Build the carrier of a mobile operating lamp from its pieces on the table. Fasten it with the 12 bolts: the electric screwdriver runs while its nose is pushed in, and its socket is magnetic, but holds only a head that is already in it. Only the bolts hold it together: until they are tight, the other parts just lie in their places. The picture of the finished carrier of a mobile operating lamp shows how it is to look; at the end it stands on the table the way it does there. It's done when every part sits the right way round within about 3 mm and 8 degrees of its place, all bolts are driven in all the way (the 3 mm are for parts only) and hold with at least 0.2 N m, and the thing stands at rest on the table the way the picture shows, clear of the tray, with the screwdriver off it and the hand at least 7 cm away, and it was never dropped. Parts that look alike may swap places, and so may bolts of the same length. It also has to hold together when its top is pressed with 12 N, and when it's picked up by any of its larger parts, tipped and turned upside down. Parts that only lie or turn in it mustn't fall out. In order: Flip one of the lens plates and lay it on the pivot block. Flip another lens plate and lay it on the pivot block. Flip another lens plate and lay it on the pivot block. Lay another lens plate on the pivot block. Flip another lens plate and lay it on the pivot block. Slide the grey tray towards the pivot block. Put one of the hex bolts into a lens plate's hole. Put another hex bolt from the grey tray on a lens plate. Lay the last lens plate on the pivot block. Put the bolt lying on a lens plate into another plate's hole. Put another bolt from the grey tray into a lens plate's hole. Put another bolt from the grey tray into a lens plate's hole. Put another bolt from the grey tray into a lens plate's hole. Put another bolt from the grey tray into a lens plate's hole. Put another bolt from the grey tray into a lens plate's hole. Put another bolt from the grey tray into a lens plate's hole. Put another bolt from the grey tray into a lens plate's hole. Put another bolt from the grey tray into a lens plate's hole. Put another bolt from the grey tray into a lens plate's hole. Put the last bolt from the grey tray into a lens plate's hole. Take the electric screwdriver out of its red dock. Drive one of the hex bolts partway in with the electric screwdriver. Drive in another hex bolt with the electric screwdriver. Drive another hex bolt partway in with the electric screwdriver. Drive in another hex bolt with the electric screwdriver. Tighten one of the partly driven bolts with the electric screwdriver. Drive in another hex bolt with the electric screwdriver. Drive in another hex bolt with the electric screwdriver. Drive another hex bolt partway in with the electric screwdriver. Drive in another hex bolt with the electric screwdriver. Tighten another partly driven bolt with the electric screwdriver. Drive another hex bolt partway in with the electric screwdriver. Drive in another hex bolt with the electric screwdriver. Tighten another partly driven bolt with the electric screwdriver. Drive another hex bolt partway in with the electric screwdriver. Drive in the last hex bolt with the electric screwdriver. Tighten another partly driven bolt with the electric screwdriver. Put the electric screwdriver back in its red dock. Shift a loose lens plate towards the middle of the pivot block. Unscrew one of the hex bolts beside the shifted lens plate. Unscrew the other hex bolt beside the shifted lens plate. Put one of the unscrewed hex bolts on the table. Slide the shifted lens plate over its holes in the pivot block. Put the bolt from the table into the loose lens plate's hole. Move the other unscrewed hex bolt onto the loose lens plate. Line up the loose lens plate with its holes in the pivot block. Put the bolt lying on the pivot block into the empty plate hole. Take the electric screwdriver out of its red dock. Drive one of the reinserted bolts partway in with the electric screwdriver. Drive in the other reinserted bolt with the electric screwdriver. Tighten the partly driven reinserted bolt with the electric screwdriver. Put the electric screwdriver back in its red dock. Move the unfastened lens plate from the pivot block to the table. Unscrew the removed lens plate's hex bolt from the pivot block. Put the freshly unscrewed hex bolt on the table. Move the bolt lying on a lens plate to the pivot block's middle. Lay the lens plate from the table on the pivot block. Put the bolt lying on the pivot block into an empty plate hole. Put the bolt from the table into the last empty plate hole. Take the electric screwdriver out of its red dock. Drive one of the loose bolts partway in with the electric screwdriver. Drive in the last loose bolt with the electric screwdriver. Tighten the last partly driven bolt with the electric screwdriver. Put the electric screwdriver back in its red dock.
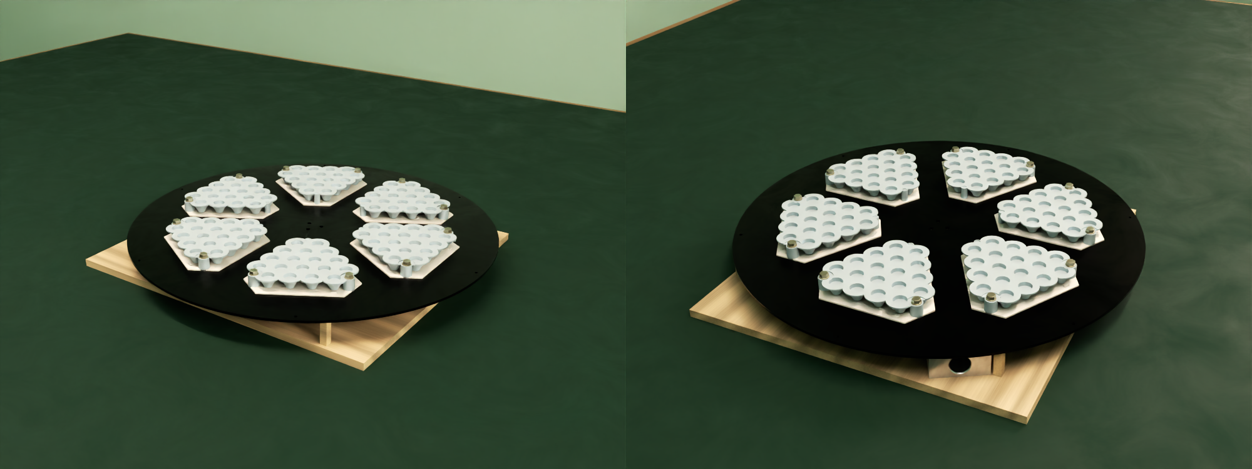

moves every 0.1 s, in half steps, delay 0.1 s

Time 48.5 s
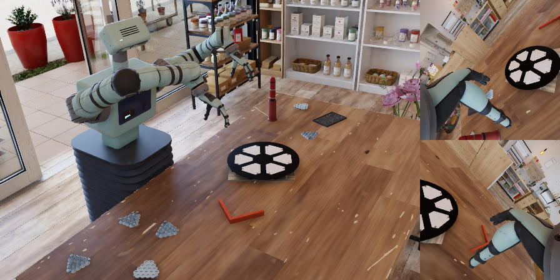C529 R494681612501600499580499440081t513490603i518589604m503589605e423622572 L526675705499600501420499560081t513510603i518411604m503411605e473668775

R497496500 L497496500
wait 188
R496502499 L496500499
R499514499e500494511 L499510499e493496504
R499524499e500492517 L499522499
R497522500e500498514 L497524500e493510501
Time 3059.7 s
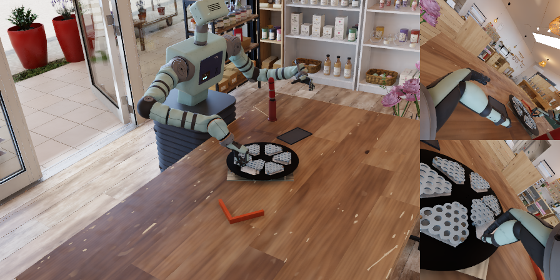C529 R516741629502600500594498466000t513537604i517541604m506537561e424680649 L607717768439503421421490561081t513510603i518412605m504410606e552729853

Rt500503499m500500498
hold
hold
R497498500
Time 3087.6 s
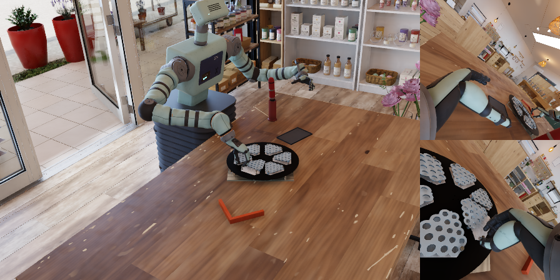C529 R517740629502600499580498440015t512526604i520553605m506553605e425683650 L607717768439503421421490561081t513510603i518412605m504410606e552729853

R499506501
R499504501
hold
R499498501
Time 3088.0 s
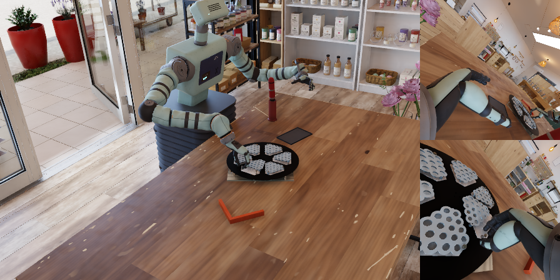C529 R516742629502600499580498440015t512526604i520553605m506553605e425684650 L607717768439503421421490561081t513510603i518412605m504410606e552729853

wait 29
Rt500504500i500496500m500495500
R500496503
Rt500504500i500496500m500495500
Rt500504500i500496500m500495500
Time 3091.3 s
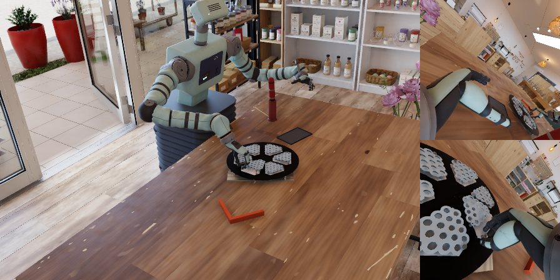C529 R517742629502600499580498440009t512529604i520550605m506549605e425684650 L607717768439503421421490561081t513510603i518412605m504410606e552729853

Ri500496500m500495500
Rt500503500i500496500m500500499
Rt500504500i500495500m499501499
Ri500495500
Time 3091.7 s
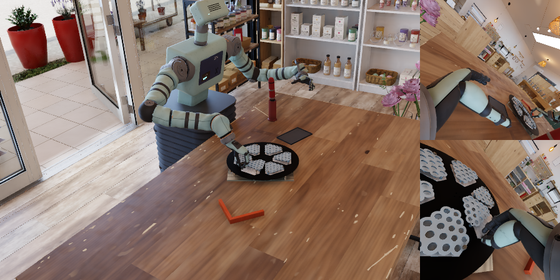C529 R517742629502600499580498440002t513532604i520546605m506547605e425684650 L607717768439503421421490561081t513510603i518412605m504410606e552729853

Rt500504500
Rt500501499i499499499m500499499
Rt501505498i499499499m500497499
Ri499499499
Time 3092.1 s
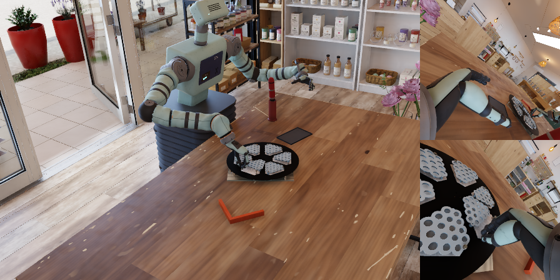C529 R517742629502600499580498440000t512534604i520542605m505548605e425684650 L607717768439503421421490561081t513510603i518412605m504410606e552729853

Rt501505498m500497499
Ri499499499
hold
Rt500504499i500499500
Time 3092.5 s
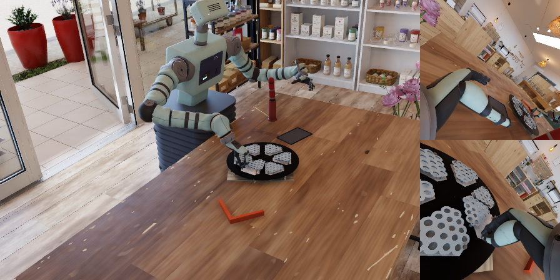C529 R517742629502600499580498440000t513535603i519541604m505547604e425684650 L607717768439503421421490561081t513510603i518412605m504410606e552729853

hold
hold
hold
Rm500498500
